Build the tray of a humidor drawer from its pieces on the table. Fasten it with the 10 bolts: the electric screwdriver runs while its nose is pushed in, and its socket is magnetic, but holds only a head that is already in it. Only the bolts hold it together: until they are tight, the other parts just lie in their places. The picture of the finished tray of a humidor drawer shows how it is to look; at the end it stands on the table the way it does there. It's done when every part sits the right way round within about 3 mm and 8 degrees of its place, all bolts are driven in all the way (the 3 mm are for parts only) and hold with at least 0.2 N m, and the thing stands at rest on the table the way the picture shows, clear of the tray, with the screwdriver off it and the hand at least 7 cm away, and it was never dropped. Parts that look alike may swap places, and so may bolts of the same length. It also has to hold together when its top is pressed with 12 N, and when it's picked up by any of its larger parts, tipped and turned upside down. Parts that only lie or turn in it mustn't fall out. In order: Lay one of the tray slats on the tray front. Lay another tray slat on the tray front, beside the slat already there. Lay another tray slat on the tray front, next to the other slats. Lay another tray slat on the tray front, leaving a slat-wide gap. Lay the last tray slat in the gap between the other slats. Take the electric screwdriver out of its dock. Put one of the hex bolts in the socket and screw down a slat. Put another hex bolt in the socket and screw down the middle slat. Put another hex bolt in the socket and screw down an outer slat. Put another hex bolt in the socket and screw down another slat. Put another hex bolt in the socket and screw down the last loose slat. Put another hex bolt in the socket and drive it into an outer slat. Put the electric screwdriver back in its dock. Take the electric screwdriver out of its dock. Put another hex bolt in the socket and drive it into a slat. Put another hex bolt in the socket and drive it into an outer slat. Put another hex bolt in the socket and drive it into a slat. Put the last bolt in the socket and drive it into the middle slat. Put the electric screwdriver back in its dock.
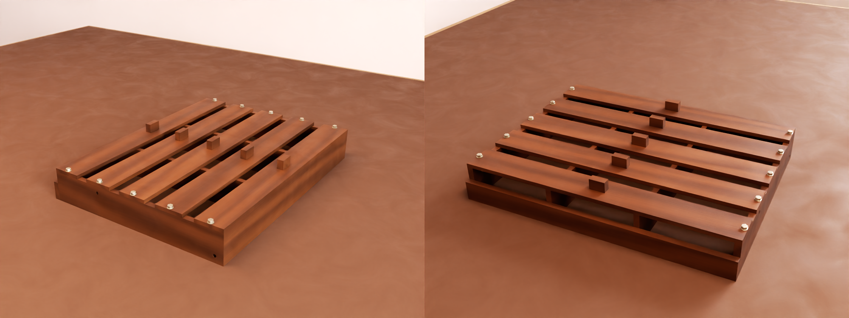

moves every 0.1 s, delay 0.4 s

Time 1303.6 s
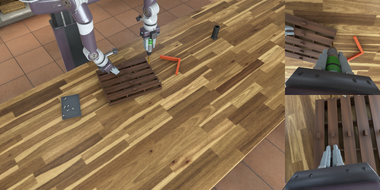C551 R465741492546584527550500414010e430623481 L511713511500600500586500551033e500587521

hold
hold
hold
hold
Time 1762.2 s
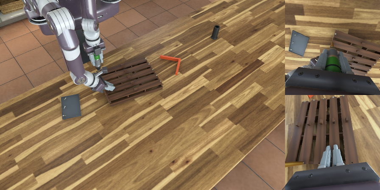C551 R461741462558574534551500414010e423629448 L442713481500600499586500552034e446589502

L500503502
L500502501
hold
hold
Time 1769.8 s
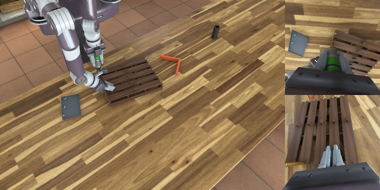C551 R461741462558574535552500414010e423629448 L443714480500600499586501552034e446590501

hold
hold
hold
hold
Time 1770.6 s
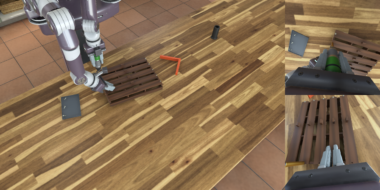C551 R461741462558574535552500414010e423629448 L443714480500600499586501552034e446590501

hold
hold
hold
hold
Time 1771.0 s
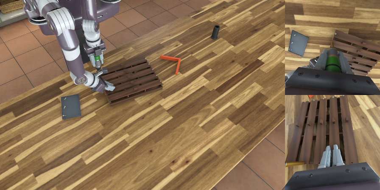C551 R461741462558574535552500414010e423629448 L443714480500600499586501552034e446590501

hold
hold
hold
hold
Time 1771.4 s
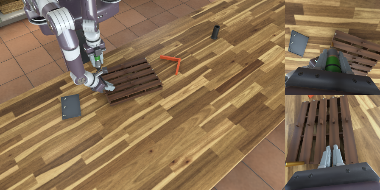C551 R461741462558574535552500414010e423629448 L443714480500600499586501552034e446590501

hold
hold
hold
hold
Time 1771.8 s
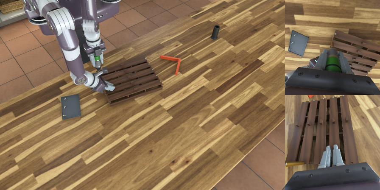C551 R461741462558574535552500414010e423629448 L443714480500600499586501552034e446590501

hold
hold
hold
hold
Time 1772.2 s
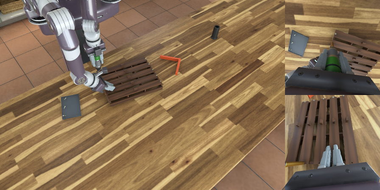C551 R461741462558574535552500414010e423629448 L443714480500600499586501552034e446590501

L499499501
L499501501
L499503501
hold
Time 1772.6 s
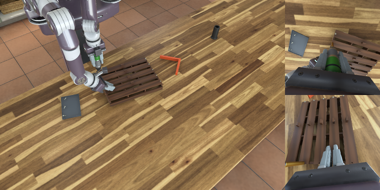C551 R461741462558574535552500414010e423629448 L443714480500600499586501552034e446590501

L500503501
hold
hold
L500502502
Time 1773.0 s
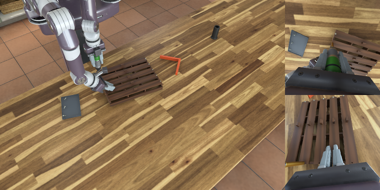C551 R461741462558574535552500414010e423629448 L442714480500600499586500552034e446590501

hold
hold
hold
hold
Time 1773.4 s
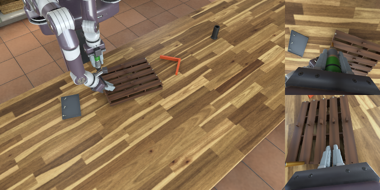C551 R461741462558574535552500414010e423629448 L442715480500600499586500552034e446591500

hold
L499502501
L499503501
R500499501500500500500 L500498501
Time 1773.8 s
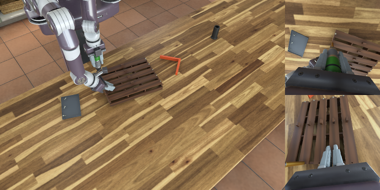C551 R461741462558574535552500414010e423629448 L442715481500600499586501552034e446591500

L500498501
hold
R500500501
hold
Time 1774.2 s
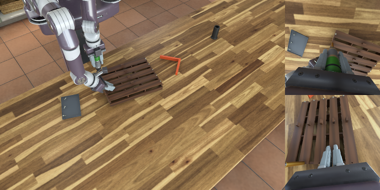C551 R461741462558574535552500414010e423629448 L442715481500600500585500553034e446591500

hold
hold
hold
hold
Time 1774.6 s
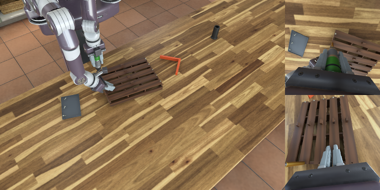C551 R461741462558574535552500414010e423629448 L442714480500600499586500552034e446590501

hold
hold
hold
hold
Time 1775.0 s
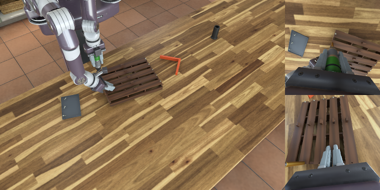C551 R461741462558574535552500414010e423629448 L442714480500600499586500552034e446590501

hold
hold
hold
hold
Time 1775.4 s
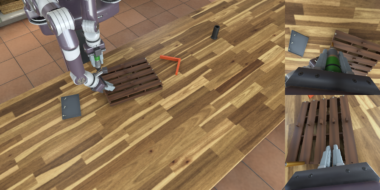C551 R461741462558574535552500414010e423629448 L442714480500600499586500552034e446590501

R501502501 L499500502
R501502502499500500500 L500499502
hold
hold
hold
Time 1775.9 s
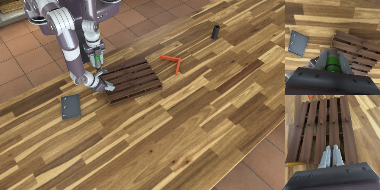C551 R461741462558574535552500414010e423629448 L442714480500600499586500552034e446590501

hold
hold
hold
hold
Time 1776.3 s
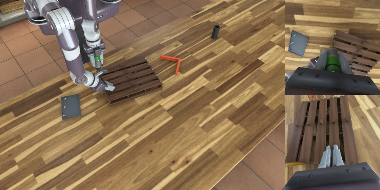C551 R461741462558574534552499414010e423629448 L442714480500600499586501552034e446590501

hold
hold
R501502502
hold
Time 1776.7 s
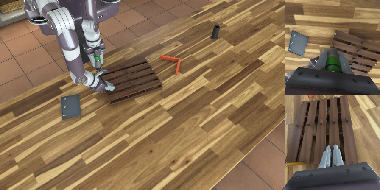C551 R461741462558574534552499414010e423629448 L442714481500600499586501552034e446590501

hold
hold
hold
hold
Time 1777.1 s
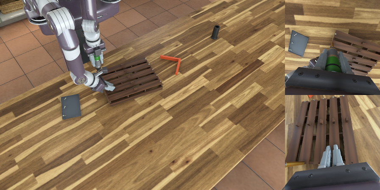C551 R461741462558574534552499414010e423629448 L442714481500600499586500552034e446590501

L500500501
hold
hold
hold
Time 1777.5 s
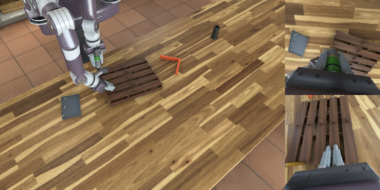C551 R461741462558574534552499414010e423629448 L442714481500600499586500552034e446590501

hold
hold
hold
hold
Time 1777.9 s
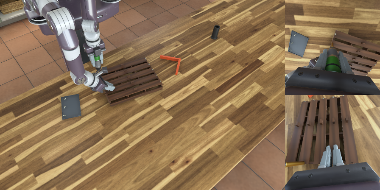C551 R461741462558574534552499414010e423629448 L442714481500600500586500552034e446590501

hold
hold
hold
hold
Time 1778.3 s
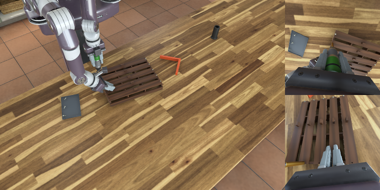C551 R461741462558574534552499414010e423629448 L442714481500600500586500552034e446590501

hold
hold
hold
hold
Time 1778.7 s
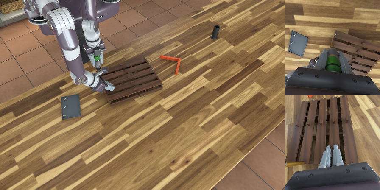C551 R461741462558574534552499414010e423629448 L442714481500600500586500552034e446590501

hold
hold
hold
hold
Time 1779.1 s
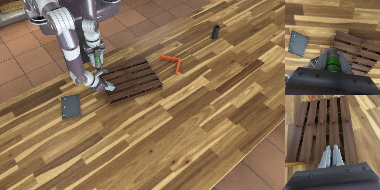C551 R461741462558574534552499414010e423629448 L442714481500600500586500552034e446590501

hold
hold
hold
hold
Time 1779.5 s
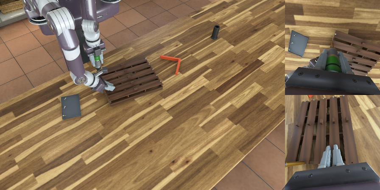C551 R461741462558574534552499414010e423629448 L442714481500600500586500552034e446590501

hold
hold
hold
hold
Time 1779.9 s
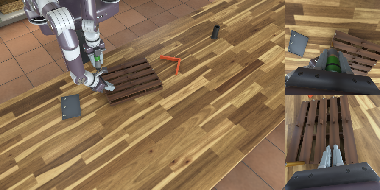C551 R461741462558574534552499414010e423629448 L442714481500600500586500552033e446590501

hold
hold
hold
hold
